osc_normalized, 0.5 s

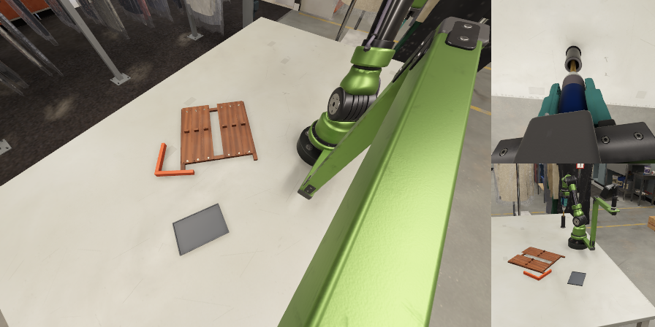R 17 -410 226, 4 2 -100, 27 -96 -1, 34. Camera 19 448 528, 28 -38 -88, -80 -59 0

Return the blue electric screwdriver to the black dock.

[0.001, -0.002, -0.300, 0.000, 0.000, 0.000, 0.98]
